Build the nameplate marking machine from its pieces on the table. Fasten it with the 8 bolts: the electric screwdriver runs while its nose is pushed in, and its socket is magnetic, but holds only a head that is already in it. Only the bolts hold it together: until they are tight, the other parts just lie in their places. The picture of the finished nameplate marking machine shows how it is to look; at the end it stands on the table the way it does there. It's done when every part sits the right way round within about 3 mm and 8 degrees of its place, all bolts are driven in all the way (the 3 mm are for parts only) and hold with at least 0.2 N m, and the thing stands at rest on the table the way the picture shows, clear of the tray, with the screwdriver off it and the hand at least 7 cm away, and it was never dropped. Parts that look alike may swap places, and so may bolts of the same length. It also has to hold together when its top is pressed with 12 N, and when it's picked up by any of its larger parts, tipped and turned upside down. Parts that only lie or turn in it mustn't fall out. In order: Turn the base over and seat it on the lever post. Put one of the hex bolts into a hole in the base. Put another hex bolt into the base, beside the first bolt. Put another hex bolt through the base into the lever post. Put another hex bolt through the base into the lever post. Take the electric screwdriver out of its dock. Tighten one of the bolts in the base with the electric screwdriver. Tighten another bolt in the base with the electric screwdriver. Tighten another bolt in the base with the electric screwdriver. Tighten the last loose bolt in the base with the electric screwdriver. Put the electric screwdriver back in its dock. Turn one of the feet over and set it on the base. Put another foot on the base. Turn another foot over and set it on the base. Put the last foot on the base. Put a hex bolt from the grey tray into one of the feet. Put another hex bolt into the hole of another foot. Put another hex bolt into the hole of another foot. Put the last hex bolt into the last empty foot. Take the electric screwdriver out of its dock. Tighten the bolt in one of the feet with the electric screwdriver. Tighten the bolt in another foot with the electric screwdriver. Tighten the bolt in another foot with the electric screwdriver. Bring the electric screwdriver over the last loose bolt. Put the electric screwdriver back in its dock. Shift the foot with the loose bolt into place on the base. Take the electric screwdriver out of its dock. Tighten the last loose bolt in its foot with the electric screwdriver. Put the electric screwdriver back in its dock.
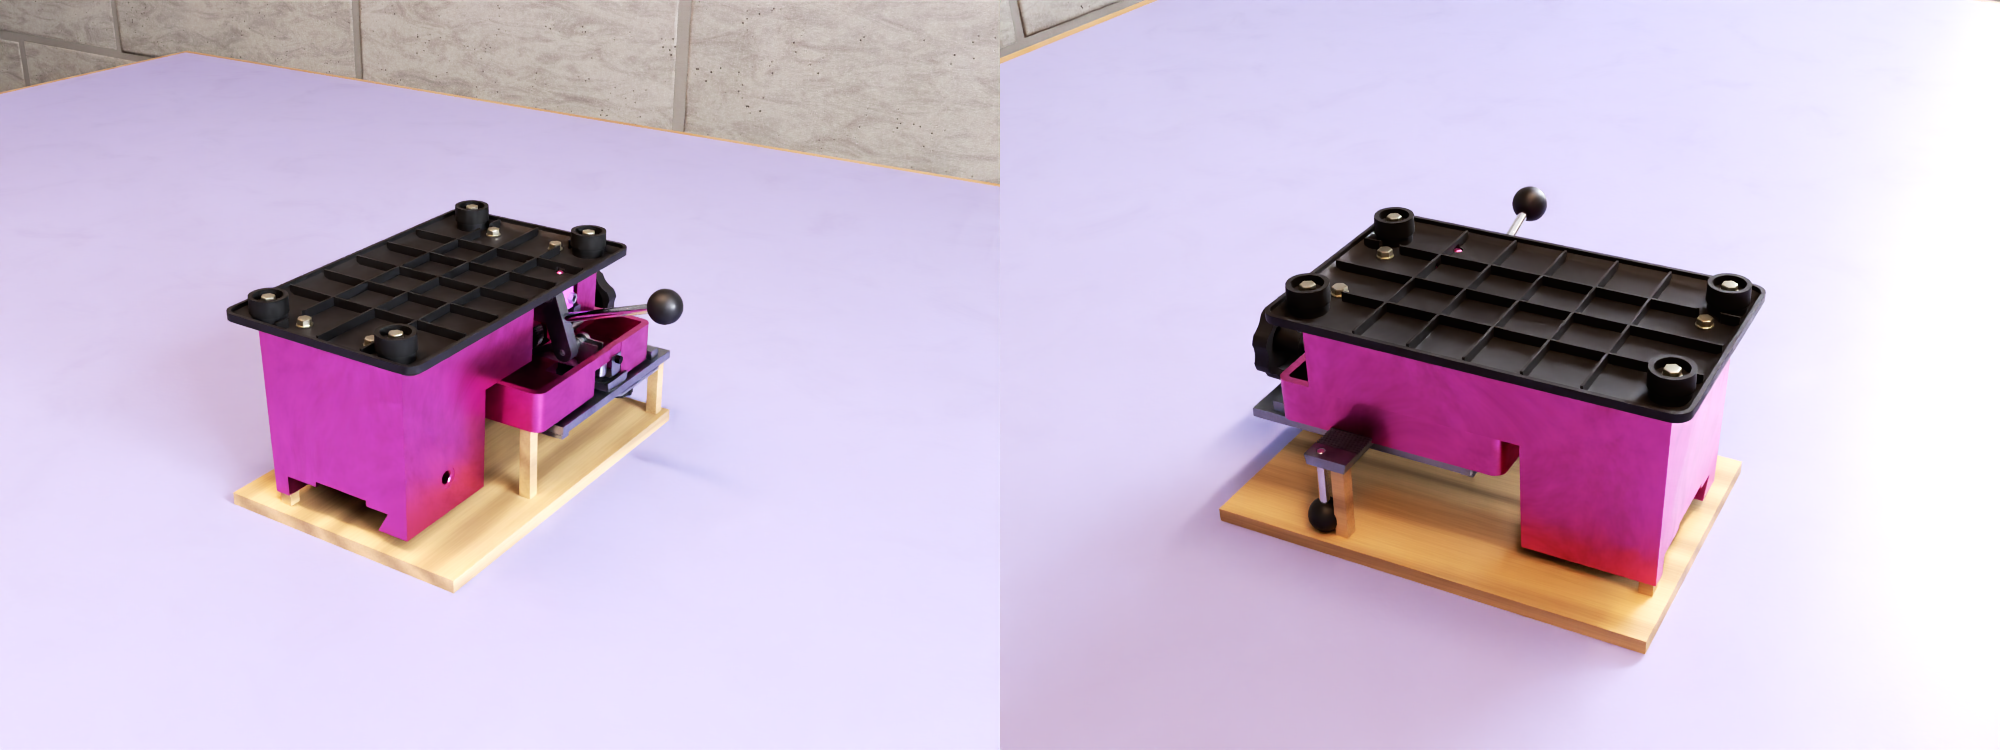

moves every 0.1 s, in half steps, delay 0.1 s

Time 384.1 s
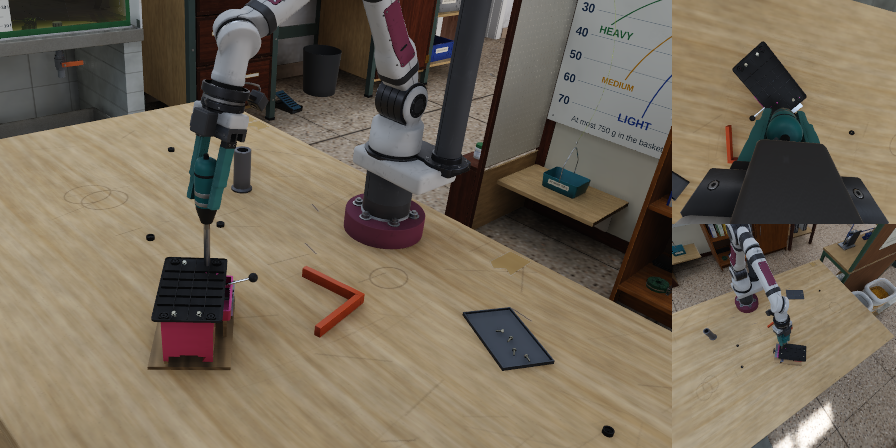C529 R457621477484597480423500564036

hold
hold
hold
hold
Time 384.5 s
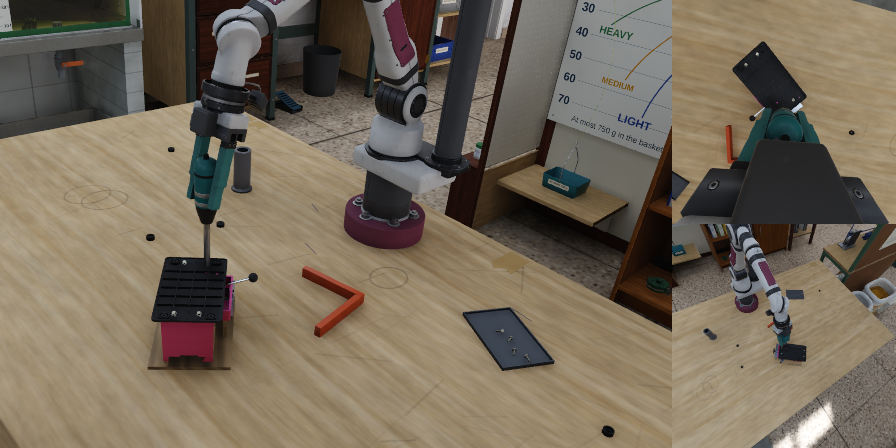C529 R457621477484597480423500564036

hold
hold
hold
hold
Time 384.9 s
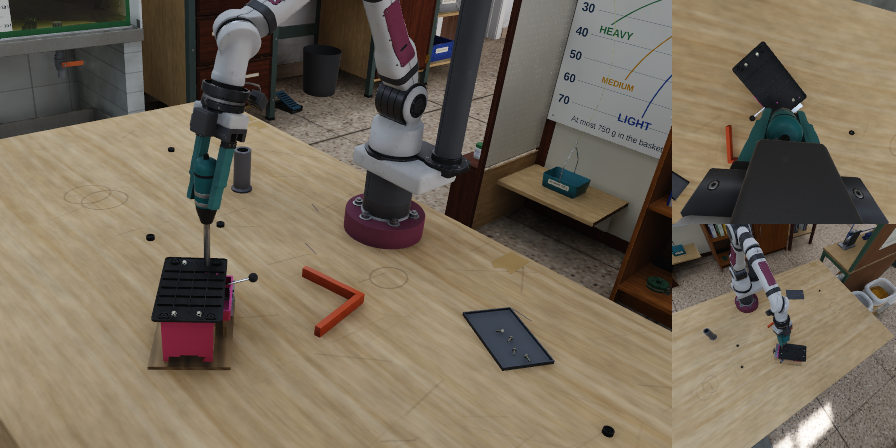C529 R457621477484597480423500564036

hold
hold
hold
hold
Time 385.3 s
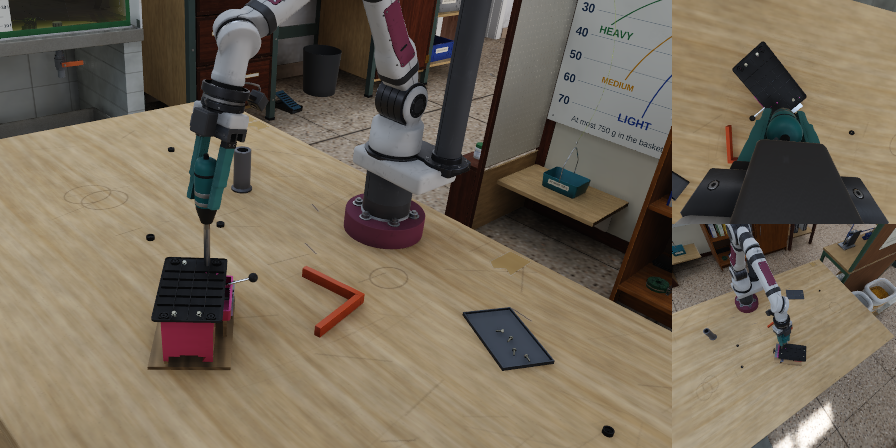C529 R457621477484597480423500563036

hold
hold
hold
hold
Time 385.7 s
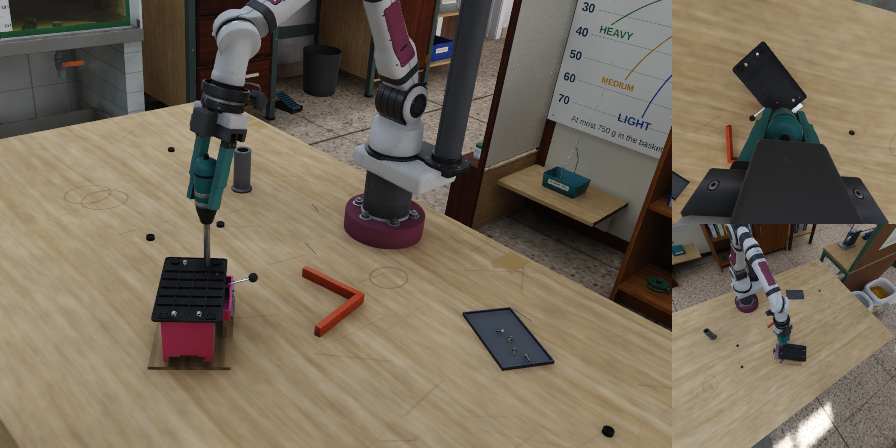C529 R457621477484597480423500564036

hold
hold
hold
hold
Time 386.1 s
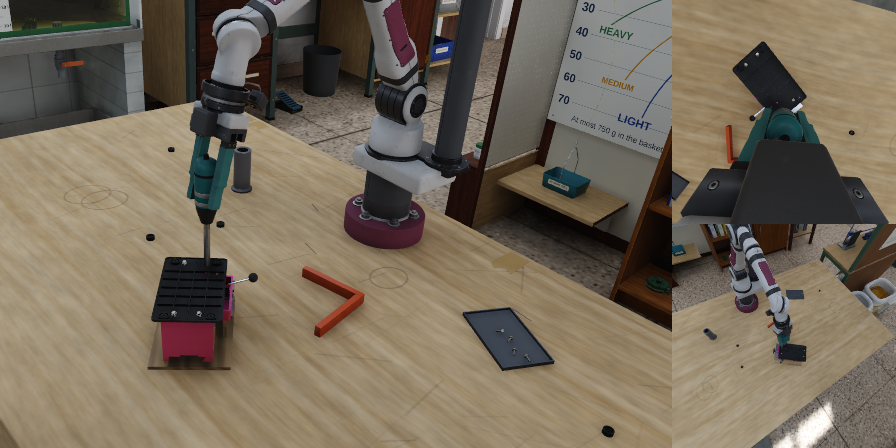C529 R457621477484597480423500564036

hold
hold
hold
hold
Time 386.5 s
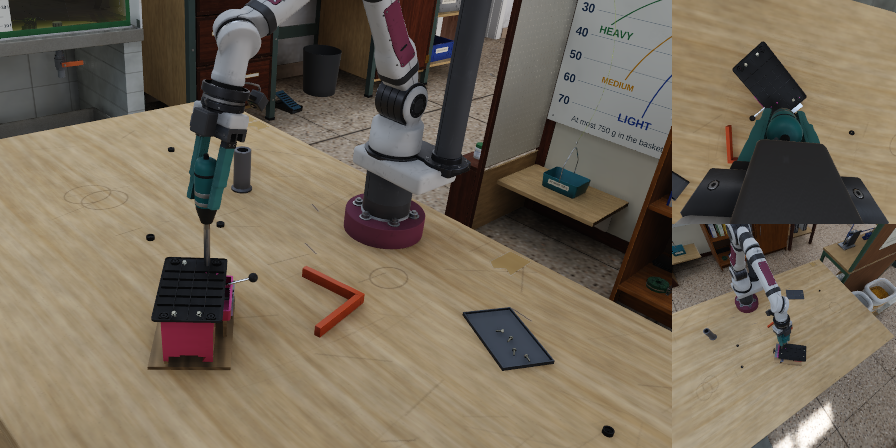C529 R457621477484597480423500564036

hold
hold
hold
hold
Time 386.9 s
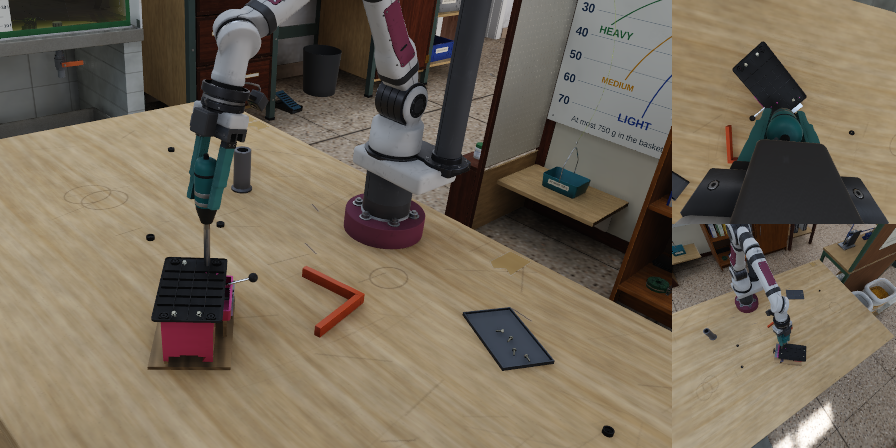C529 R457621477484597480423500564036

hold
R500500500
R500490500
R500474492
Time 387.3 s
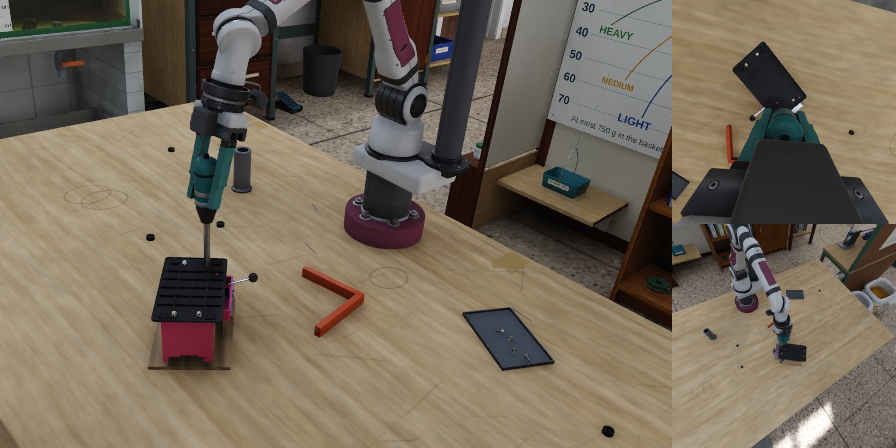C529 R457621477484597480423500564036

R500454474
R501450450
R503462422
R505476406
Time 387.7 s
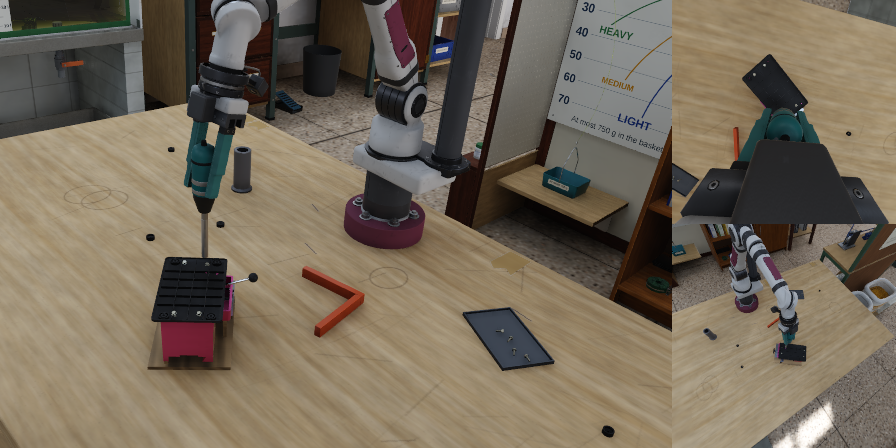C529 R457612469484597481423499564036

R507488398
R507498406
R505506422
R503512442
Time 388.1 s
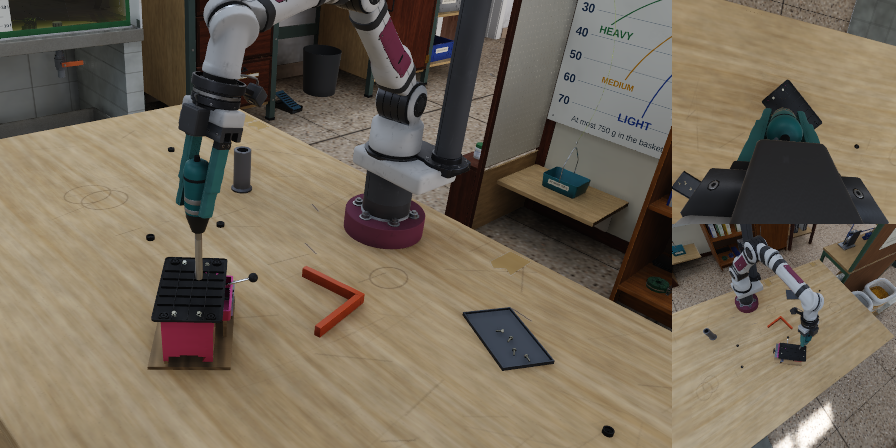C529 R458611449484597481423499564036

R502514460
R502514476
R500512488
R500508496
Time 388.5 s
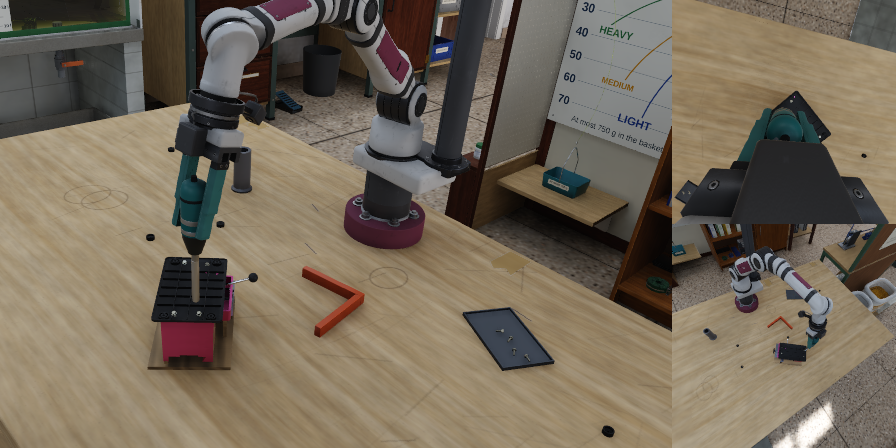C529 R459614442483597480423500564036

hold
hold
hold
hold
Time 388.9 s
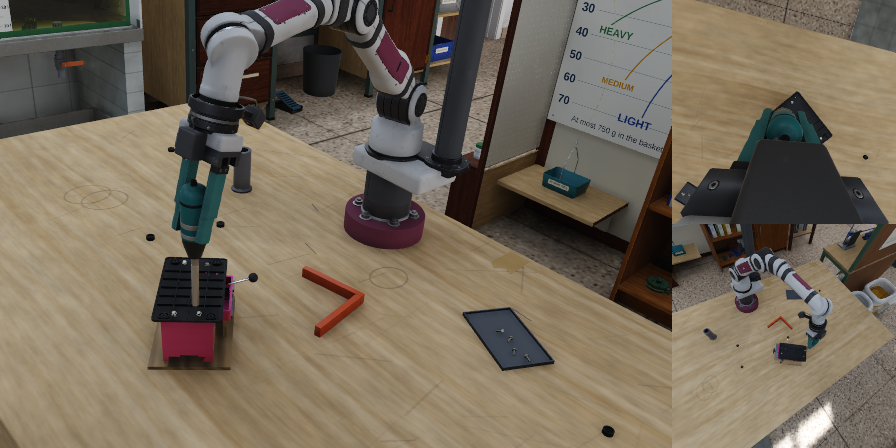C529 R459615442483597480423500564036

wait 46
R500500502
R502504504
R502506504
R504508504
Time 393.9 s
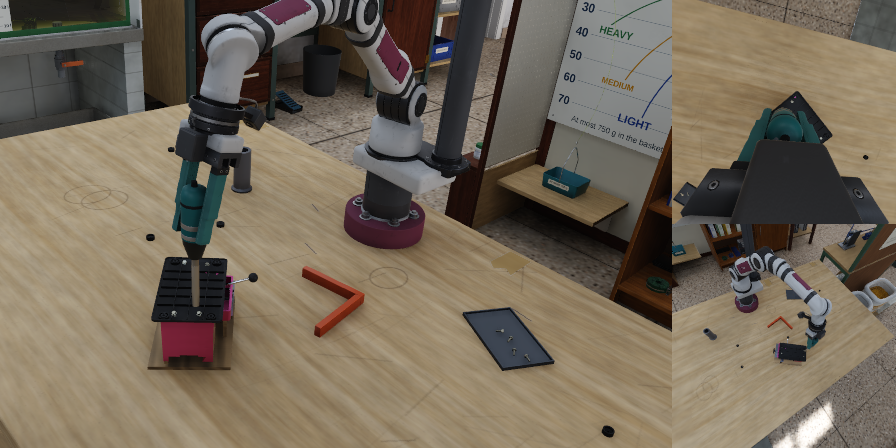C529 R459615442483597480423500564036

R504508504
R504506502
R502504502
R502504502
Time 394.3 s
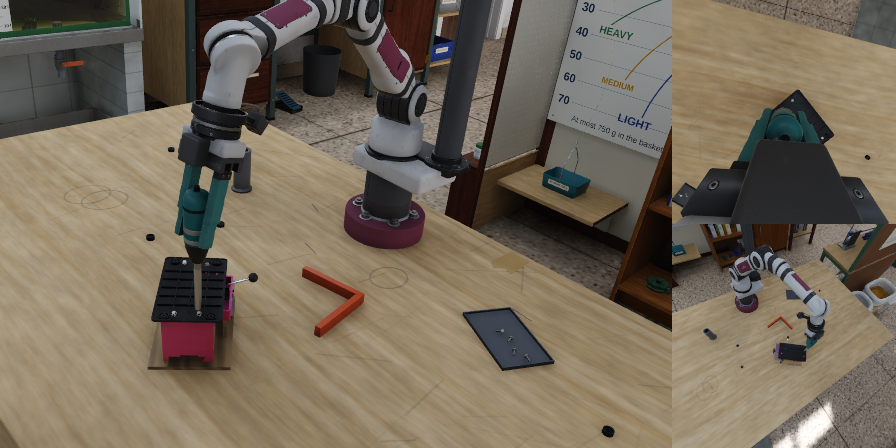C529 R459617443483597480423500564036

hold
R500502502
hold
hold
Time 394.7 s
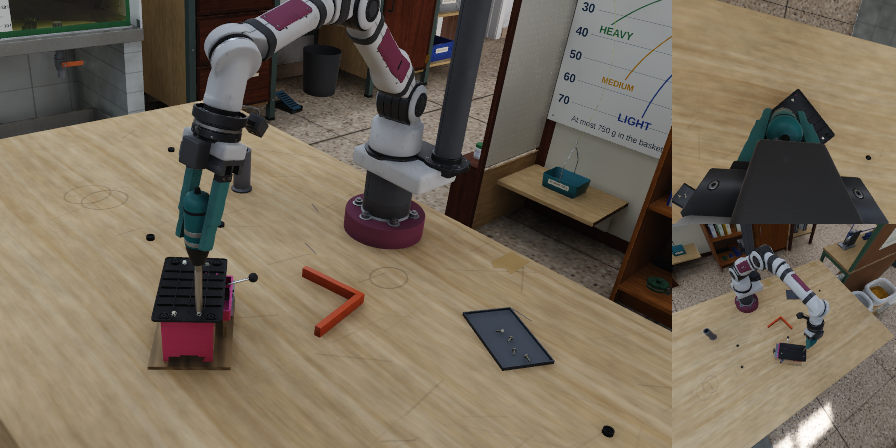C529 R460618443483597480423500564036

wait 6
R502500500
R502502500
R500502500
R500502500
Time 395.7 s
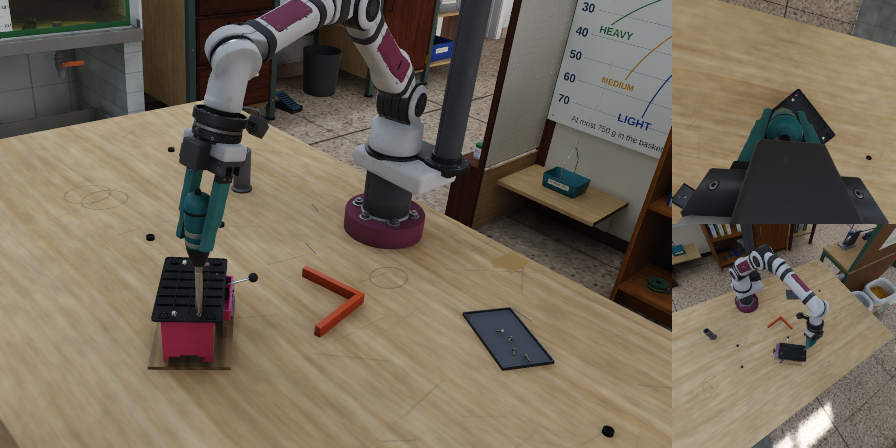C529 R460619443483597480423500564036

hold
R500502500
hold
hold
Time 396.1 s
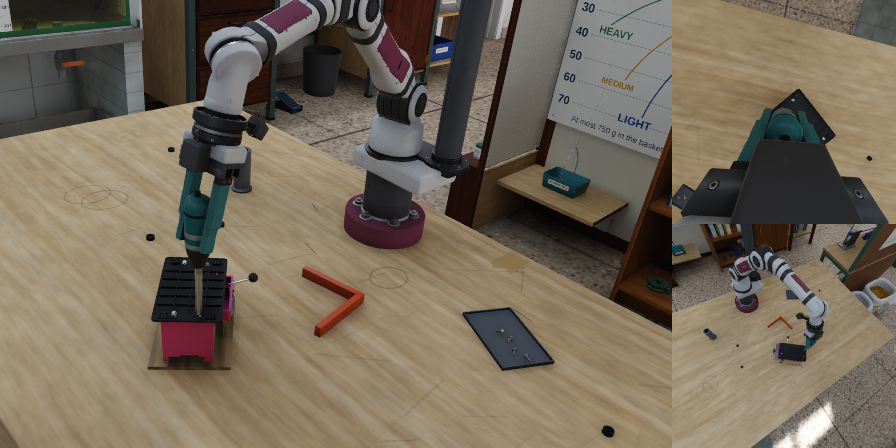C529 R460619443483597480423500564036

R502502500
hold
R502504500
R502506500
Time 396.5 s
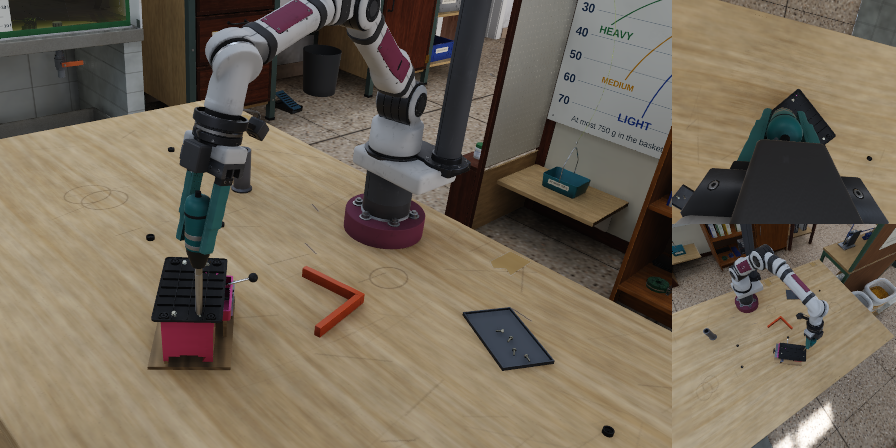C529 R460619443483597480423500564036

R502506500
R502508500
hold
R502508500
